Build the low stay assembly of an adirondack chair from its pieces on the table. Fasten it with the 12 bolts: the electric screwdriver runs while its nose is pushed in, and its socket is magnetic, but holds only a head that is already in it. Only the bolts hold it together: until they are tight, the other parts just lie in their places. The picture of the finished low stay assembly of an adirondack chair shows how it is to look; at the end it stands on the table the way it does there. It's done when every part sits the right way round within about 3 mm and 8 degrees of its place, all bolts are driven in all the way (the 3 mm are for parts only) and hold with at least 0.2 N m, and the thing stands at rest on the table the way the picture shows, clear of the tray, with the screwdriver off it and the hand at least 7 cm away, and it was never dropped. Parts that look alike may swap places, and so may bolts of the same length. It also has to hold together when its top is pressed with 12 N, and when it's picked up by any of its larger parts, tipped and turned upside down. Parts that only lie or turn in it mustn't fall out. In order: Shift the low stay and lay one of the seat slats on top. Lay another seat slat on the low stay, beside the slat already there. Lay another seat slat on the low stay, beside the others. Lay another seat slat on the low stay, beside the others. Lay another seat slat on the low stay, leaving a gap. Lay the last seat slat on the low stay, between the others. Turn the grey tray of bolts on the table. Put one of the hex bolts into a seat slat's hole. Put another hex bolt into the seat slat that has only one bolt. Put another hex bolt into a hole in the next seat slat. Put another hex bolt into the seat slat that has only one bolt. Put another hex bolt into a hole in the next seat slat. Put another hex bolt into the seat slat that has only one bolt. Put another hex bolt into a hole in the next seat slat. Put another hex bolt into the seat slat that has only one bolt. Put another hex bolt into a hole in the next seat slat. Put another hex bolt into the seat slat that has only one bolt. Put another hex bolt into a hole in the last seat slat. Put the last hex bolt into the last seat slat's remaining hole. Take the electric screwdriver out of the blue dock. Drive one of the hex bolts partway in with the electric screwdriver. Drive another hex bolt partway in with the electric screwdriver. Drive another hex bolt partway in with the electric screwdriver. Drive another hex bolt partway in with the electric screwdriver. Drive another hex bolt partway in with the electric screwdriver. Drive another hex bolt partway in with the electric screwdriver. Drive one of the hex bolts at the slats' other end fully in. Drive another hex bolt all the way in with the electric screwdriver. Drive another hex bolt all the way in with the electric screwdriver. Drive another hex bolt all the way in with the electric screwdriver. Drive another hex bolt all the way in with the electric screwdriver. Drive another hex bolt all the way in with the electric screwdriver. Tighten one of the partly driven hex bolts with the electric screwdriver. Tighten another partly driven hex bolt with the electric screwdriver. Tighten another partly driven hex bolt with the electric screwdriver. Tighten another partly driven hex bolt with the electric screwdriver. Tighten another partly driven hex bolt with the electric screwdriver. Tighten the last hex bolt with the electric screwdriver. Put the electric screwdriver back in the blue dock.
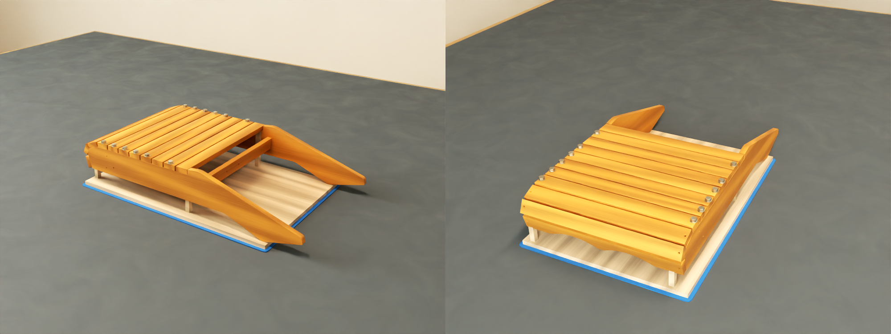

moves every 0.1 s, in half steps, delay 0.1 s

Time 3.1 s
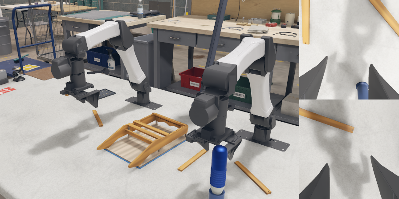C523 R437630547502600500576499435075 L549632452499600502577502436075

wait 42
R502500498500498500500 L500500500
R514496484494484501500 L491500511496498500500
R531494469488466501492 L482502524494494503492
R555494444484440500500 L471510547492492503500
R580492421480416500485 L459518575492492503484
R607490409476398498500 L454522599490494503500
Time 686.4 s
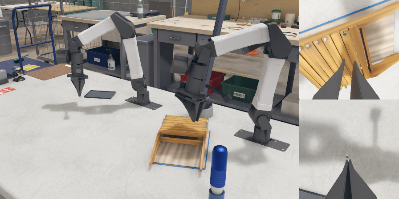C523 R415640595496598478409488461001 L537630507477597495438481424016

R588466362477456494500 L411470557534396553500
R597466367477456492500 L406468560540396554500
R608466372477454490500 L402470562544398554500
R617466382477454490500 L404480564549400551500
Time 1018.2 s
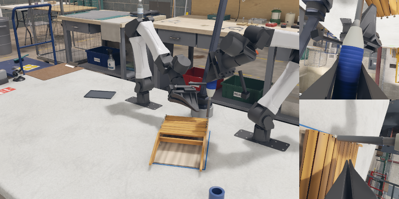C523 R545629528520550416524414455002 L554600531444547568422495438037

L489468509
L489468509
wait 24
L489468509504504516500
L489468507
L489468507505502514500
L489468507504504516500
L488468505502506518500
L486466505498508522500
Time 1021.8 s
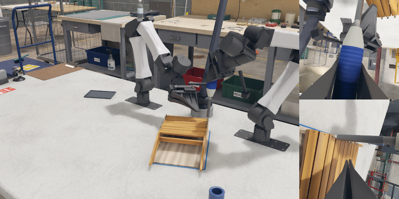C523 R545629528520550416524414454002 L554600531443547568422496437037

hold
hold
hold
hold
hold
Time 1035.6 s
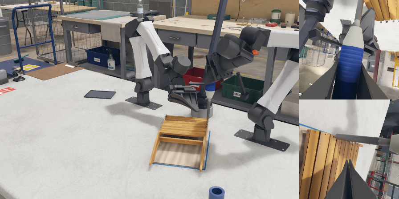C523 R545629528520551416524414454002 L553601530445549568423501437037

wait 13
L488486499499502510500
hold
hold
hold
L486484499497504512500
L486484497
hold
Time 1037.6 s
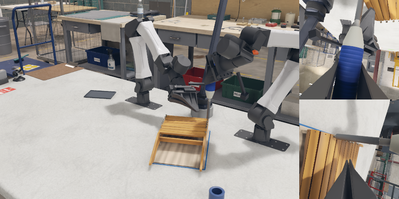C523 R545629528520551416524414454002 L553601530445549568423501437037

hold
hold
L486482499495504515500
L486482499497504514500
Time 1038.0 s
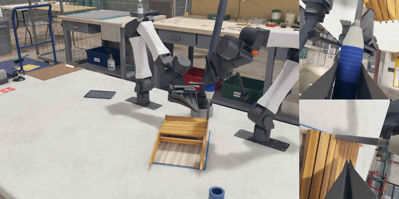C523 R545629528520551416524414454002 L552602530445549568422501437037

hold
L488482499
L488482501499502512500
hold
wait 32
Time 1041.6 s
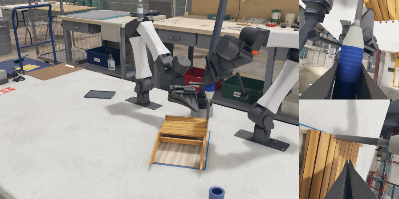C523 R545629529520551416524414454002 L552602530445549568422501437037

hold
hold
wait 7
L490482503501502510500
L493484507503504508500
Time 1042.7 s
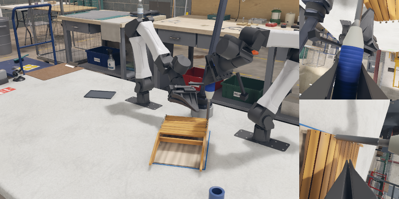C523 R545629529520551416524414454002 L552602530445549568422501437037

L493484509
L493484511503506508500
L493482513
L493482513503508508500
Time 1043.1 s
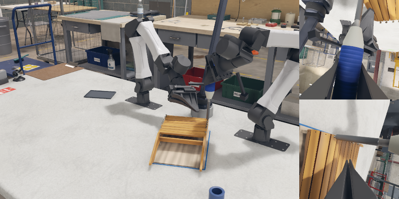C523 R545629529520551416524414454002 L552602530446549568422501437037

hold
L495482511
L495482511505506508500
L497482512
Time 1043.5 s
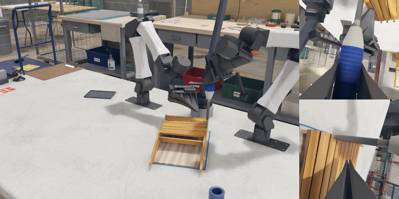C523 R545629529520551416524414454002 L552602531446549569422501438037

hold
hold
L495482511
L495484507505504506500
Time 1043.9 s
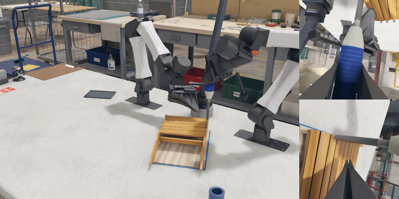C523 R545629529520551416524414454002 L552602531446549569421501438037

hold
hold
hold
hold
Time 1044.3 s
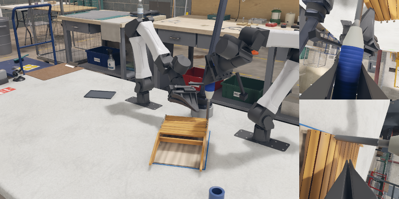C523 R545629529520551416524414454002 L552602531446549569422501438037

hold
hold
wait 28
L500492502502502502500
L506504497500498496500
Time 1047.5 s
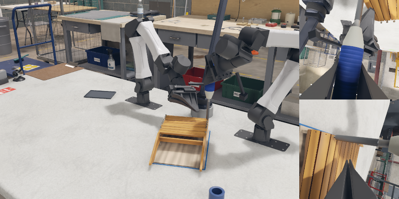C523 R545629529520551416524415454002 L552602530446549568422501438037

L506512495497498492500
L505520493499498488500
L505526493498498484500
L505528491498496482500
L509528491
L509530491496496482500
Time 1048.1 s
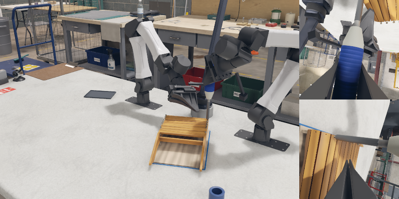C523 R545629529520551416524415454002 L552603530447550568422502438037

hold
hold
hold
hold
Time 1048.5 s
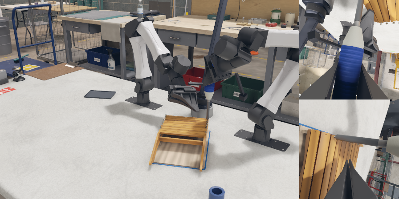C523 R545629529520551416524415454002 L552603530447550568422503438037

L509528491
hold
hold
L509528491496496484500
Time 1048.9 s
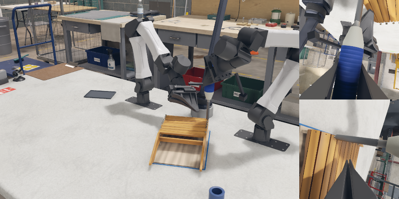C523 R545629529520551416524415454002 L551603530447550568422503438037

hold
hold
L511528491
hold
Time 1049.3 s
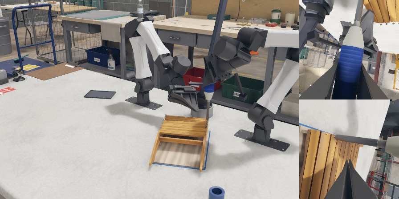C523 R545629529520551416524415454002 L551603530448551569422503438037

L508512497497498494500
L506492503499500506500
L503482506499502512500
L501476508502504516500
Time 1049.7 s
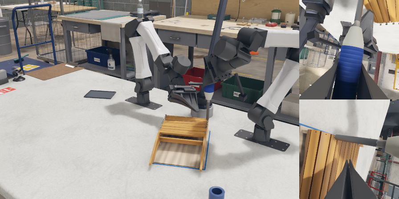C523 R545629529520551416524415454002 L552603530447550568422503438037

L497476508
L497476508501504514500
hold
hold
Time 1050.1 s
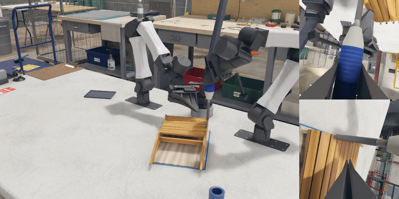C523 R545629529520551416524415454002 L552602530446550568422501438037

hold
hold
hold
hold
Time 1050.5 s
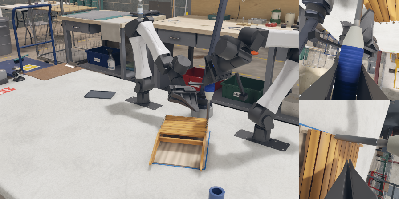C523 R545629529520551416524415454002 L552602530446550568422501438037

hold
hold
hold
hold
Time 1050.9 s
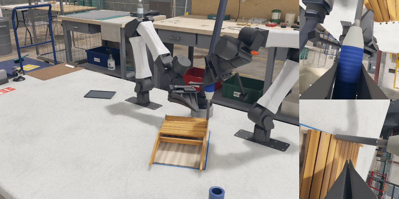C523 R545629529520551416524415454002 L552602530446550568422501438037

hold
hold
hold
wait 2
L495478507
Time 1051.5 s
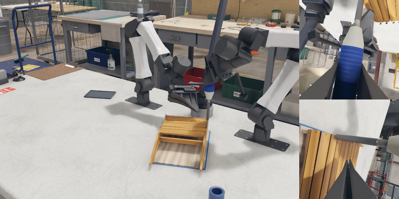C523 R545629529520551416524415454002 L552602530446550568422501438037

hold
hold
hold
hold
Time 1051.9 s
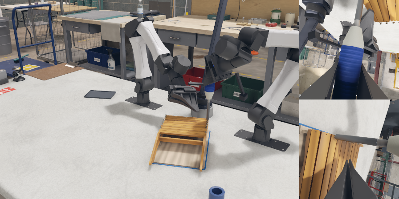C523 R545629529520551416524415454002 L552602530446550568422501438037

hold
hold
hold
hold
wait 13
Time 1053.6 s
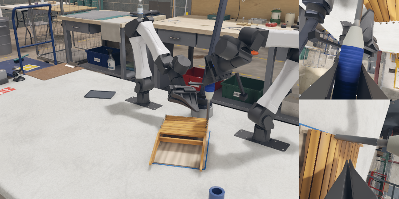C523 R545629529520551416524415454002 L552602530446550568422501438037

hold
hold
hold
hold
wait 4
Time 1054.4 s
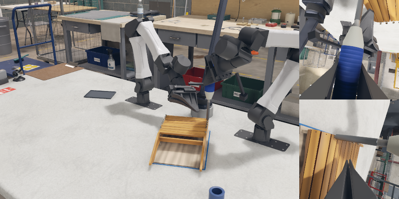C523 R545629529520551416524415454002 L552602530446550568422501438037

hold
hold
hold
hold
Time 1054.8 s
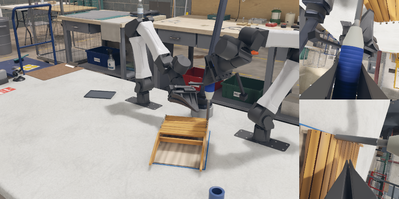C523 R545629529520551416524415454002 L552602530446550568422501438037

hold
hold
hold
hold
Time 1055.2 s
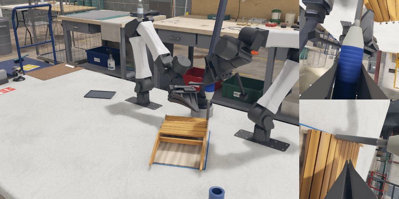C523 R545629529520551416524415454002 L552602530446550568422501438037

hold
L495474507502504516500
L495460509500506524500
R491502507502502500500 L493444513501508532500
R472510517508506503500 L491432515500510538500
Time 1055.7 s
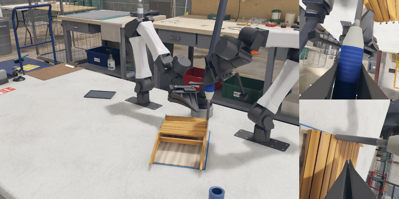C523 R545629529520551416524415454002 L552602530446549568422501438037

R447518532517512504500 L490424517500512544500
R419522552525516506500 L488426517500512542500
R390528567531522507500 L487432515502510538500
R368536582537528508500 L489444511499506532500
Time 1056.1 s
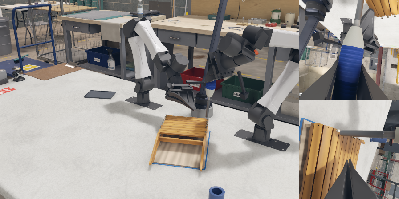C523 R540628531517553417523416451002 L553599531444547568421495439037

R359542593539532508500 L493454507498504524500
R365550594541534506500 L490460501499500514500
R378550581539534504500 L479458494501496508500
R402534540532534499500 L446442479499492512500
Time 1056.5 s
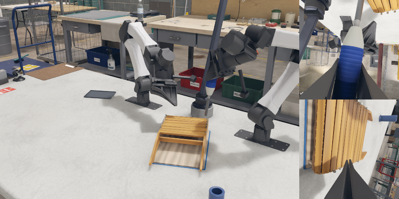C523 R519628541503561421515422440002 L554598531442546568422493438037

R425516496524532496500 L414426467498488518500
R450506459515528492500 L395422460494486525500
R471490431507522491500 L385422457495486529500
R485478413499518488500 L387426459495486531500
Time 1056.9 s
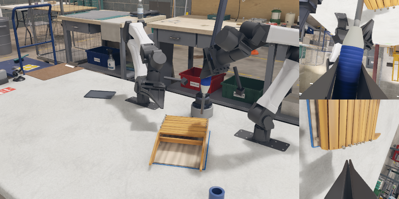C523 R509632541492570429506429430002 L546595528440546565425495435037

R488478401495518488500 L386428463495488529500
R480496385495520488500 L371428459497486530500
R467516373497524490500 L352428453499484530500
R457538370501526490500 L336430446499480532500
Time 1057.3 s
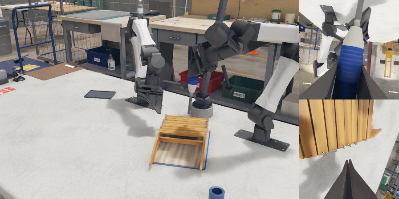C523 R506634527486573433498432426002 L531592522434544561430494429037

R452552380503526492500 L330434445501480532500
R458550402501520492500 L340438450501482530500
R466540427499516494500 L363440460501486530500
R479528456499510494500 L399442472499492528500
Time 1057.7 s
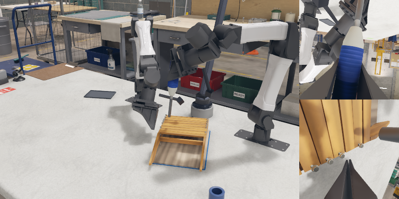C523 R499645515480578440489438423002 L512592515428542555437495422037

R490516477500506496500 L434444485497498526500
R496504484
R498498484 L470438499494502525500
hold
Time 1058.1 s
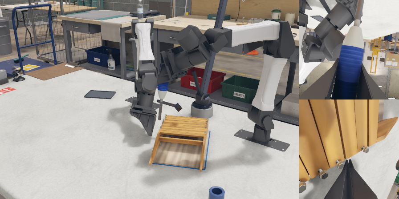C523 R497648514479579442488439422002 L507593513427542554439496421037

hold
R499496486
hold
hold
hold
hold
hold
hold
hold
hold
hold
hold
hold
hold
hold
L474440501
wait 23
R499496486 L476446498494504523500
R496492480496504498500 L477468490496502519500
R491490475492504501500 L478492482497502512500
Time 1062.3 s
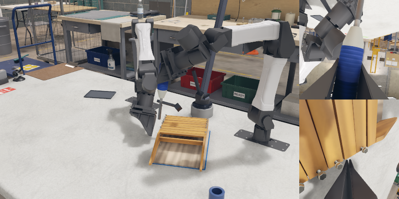C523 R497648514479578441488439422002 L506593513427541554439496421037

R489486469 L478502478497502510500
R489484467490504503500 L476506482499504508500
L482502498503504508500
R489484473 L486498518505508506500
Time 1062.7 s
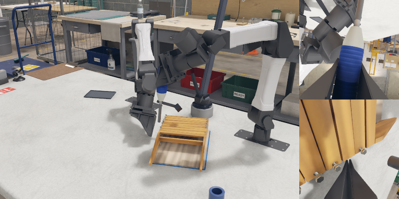C523 R497648513479578441488438422002 L505596511427543553440498420037

L489492527507508507500
L489488527505508508500
L488488523
R488492481 L486486518503508510500
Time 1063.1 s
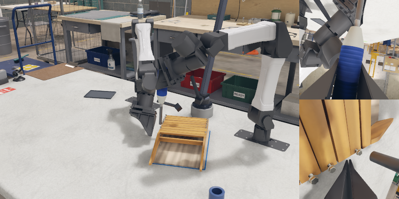C523 R497647512479577440488437423002 L506598513429544555439501421037

hold
hold
hold
L487478509
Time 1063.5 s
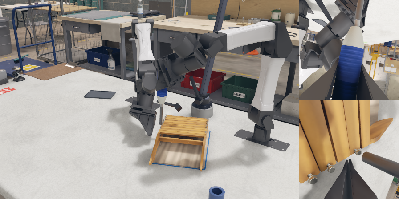C523 R497647512479577440488437423002 L506599514430545556439502421037

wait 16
L487474507
L482468504500506516500
L480464500
L478468500500504516500
L478472500499504514500
L478474500499504514500
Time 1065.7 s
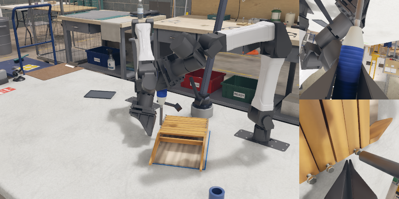C523 R497647512479577440488437424002 L505600513430545556439503421037

L478474500499504512500
hold
hold
hold
